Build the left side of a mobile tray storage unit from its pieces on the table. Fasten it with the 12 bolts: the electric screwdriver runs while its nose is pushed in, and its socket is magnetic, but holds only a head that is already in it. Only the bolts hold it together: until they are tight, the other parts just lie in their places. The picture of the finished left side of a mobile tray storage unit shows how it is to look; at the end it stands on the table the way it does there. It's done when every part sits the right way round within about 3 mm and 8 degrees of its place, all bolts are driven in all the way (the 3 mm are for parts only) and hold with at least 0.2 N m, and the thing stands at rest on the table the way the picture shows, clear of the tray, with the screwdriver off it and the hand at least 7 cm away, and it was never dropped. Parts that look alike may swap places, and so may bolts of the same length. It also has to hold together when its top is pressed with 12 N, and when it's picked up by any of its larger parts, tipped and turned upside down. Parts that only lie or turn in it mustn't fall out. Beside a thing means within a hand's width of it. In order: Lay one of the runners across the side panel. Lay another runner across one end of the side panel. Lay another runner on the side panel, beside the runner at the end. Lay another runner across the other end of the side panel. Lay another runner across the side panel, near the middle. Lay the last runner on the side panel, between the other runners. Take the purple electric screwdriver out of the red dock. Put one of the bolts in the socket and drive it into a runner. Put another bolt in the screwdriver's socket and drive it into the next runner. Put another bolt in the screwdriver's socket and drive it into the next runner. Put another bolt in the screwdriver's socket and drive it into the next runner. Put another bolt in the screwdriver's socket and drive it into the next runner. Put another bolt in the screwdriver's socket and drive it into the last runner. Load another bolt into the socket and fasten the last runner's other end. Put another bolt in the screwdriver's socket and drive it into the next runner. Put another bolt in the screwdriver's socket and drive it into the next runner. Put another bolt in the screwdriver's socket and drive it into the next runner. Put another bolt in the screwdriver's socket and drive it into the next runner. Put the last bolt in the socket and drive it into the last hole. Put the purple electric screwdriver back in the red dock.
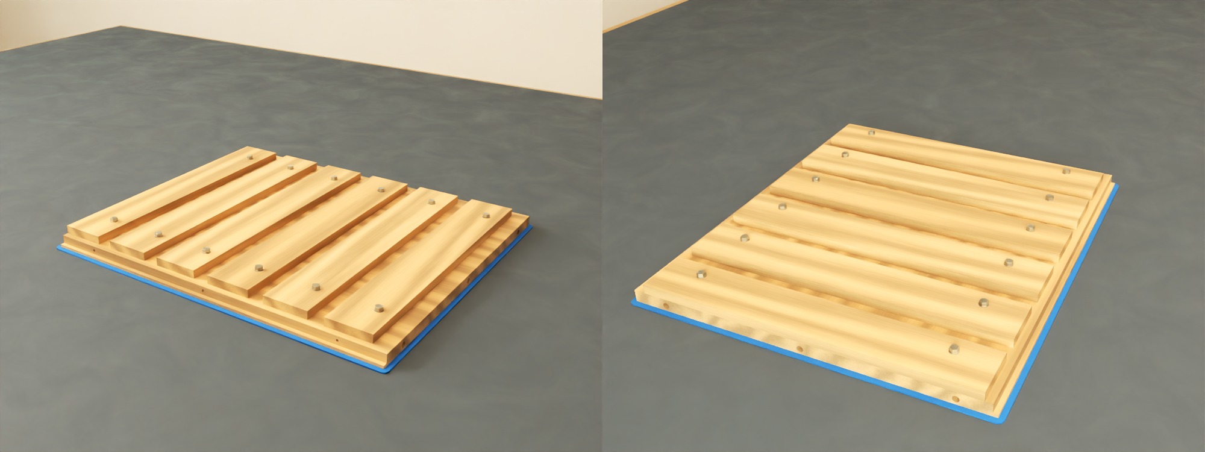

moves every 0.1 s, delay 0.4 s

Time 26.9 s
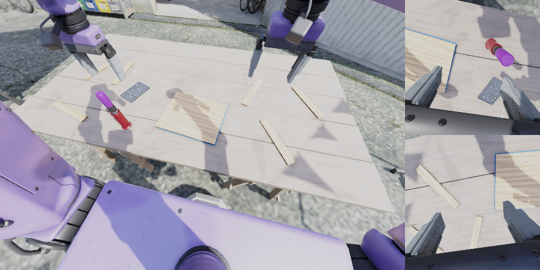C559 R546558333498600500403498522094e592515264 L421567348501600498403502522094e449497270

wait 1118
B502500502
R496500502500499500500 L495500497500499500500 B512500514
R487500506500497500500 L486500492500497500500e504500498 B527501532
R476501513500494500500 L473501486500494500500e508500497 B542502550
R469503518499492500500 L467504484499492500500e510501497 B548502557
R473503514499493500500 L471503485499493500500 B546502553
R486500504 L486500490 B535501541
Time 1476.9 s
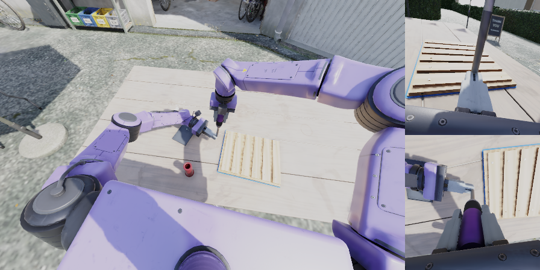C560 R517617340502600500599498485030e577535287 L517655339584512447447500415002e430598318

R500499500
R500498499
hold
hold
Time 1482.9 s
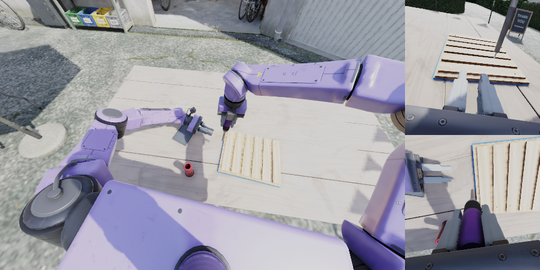C559 R527616328502600501599498485030e591530278 L512656350594526476475500403020e414589317

R535514457 L487506538494459520500
R528512465 L485505536491459519500
R519509475 L484506533489459518500
R512505485 L482506529487458517500
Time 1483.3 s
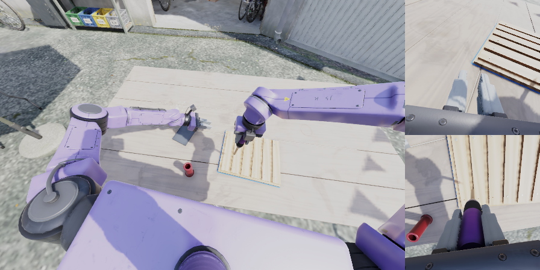C559 R542622312502600501599498485030e606530266 L510658363586547518521500402020e407582316

L481506522486458515500
L479505515484458514500
L479505507483459512500
L478504499481459510500
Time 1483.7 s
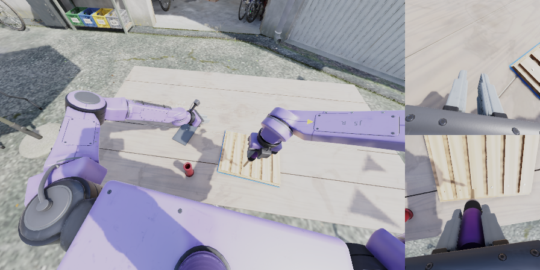C559 R551626301502600501599498485030e613531259 L505660376559566547563499422020e416571321

L478504491480459507500
L477504485479459505486
L478504481479459502500
L479503478479459500500
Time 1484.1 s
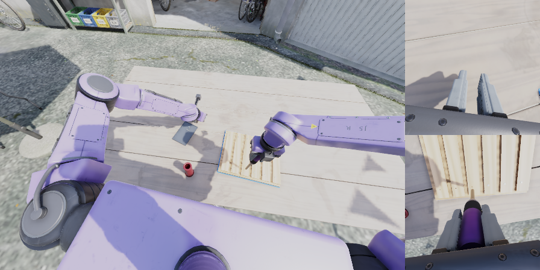C559 R552627299502600500599498485030e613531258 L499662381523582553591500459020e429563324

L480503477479459497500
L481503477480459495500
L483503478481459492500
L484502478482459490500
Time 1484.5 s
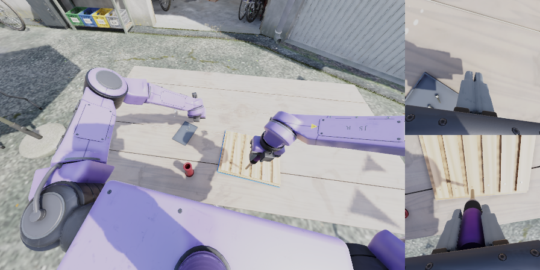C559 R552627299502600500599498485030e613531258 L491663377498593537600500505003e432562324

L484502478483460488500
L486501480485462487500
L488502483488467488500
L491501488491474490500
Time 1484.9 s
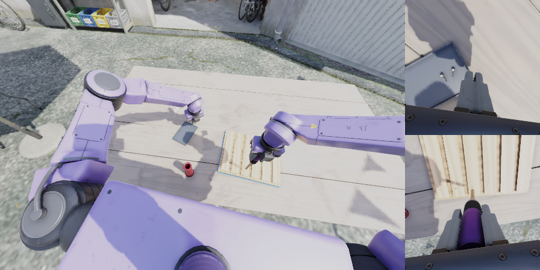C559 R552627299502600500599498485030e613531258 L485664370493599512587500550003e428565324

L494500491494482493500
L496500494497488495500
hold
hold
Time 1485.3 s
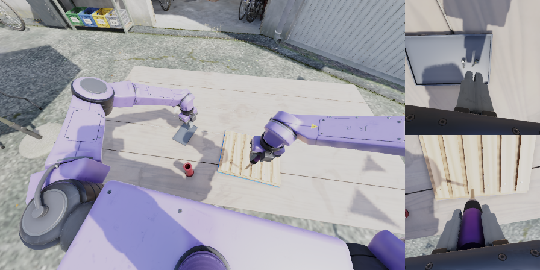C559 R552627299502600500599498485030e613531258 L480664364506600495558501581003e417568321

hold
hold
hold
hold
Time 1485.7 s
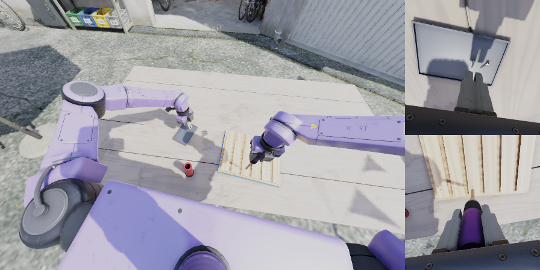C559 R552627299502600500599498485030e613531258 L479665362512599492546501589003e414568320

hold
hold
hold
hold
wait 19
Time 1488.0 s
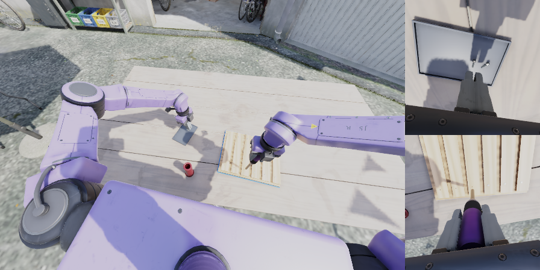C559 R552627299502600500599498485030e613531258 L479665362512599492546501589003e414568320

hold
hold
hold
hold
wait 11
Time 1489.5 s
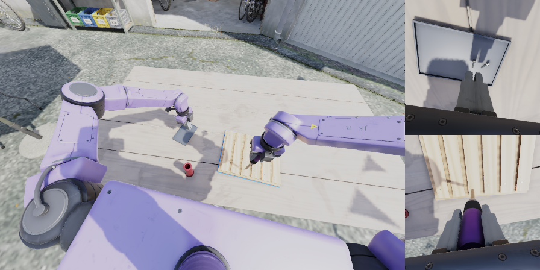C559 R552627299502600500599498485030e613531258 L479665362512599492546501589003e414568320

hold
hold
hold
hold
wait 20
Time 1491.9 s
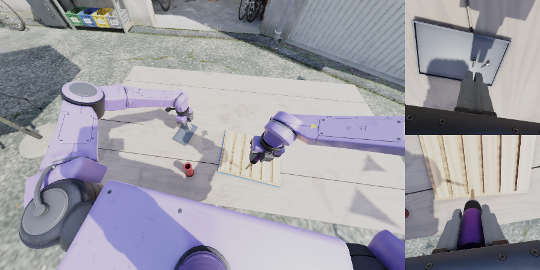C559 R552627299502600500599498485030e613531258 L479665362512599492546501589003e414568320

hold
hold
hold
hold
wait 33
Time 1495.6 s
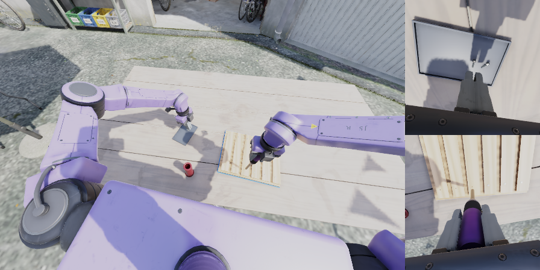C559 R552627299502600500599498485030e613531258 L479665362512599492546501589003e414568320

hold
hold
hold
hold
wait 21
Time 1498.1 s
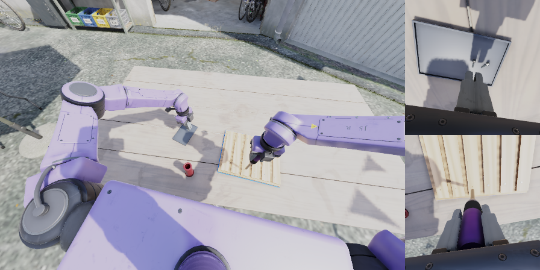C559 R552627299502600500599498485030e613531258 L479665362512599492546501589003e414568320

hold
hold
hold
hold
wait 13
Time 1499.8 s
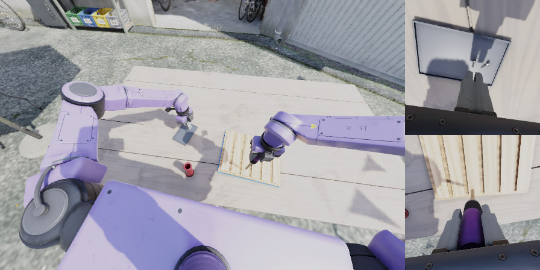C559 R552627299502600500599498485030e613531258 L479665362512599492546501589003e414568320

hold
hold
hold
hold
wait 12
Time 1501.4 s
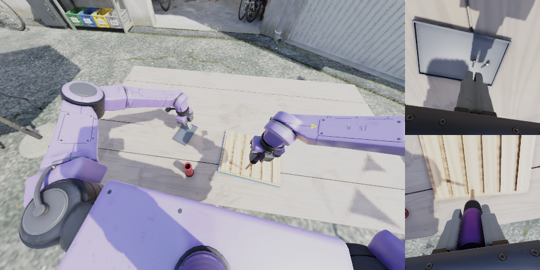C559 R552627299502600500599498485030e613531258 L479665362512599492546501589003e414568320

hold
hold
hold
hold
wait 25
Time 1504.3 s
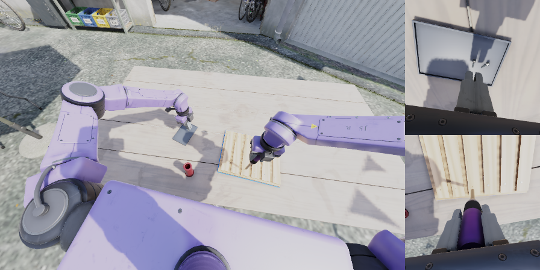C559 R552627299502600500599498485030e613531258 L479665362512599492546501589003e414568320

hold
hold
hold
hold
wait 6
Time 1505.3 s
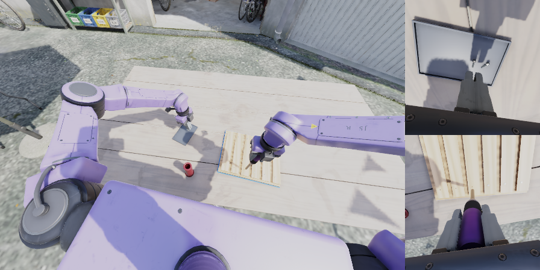C559 R552627299502600500599498485030e613531258 L479665362512599492546501589003e414568320

hold
hold
hold
hold
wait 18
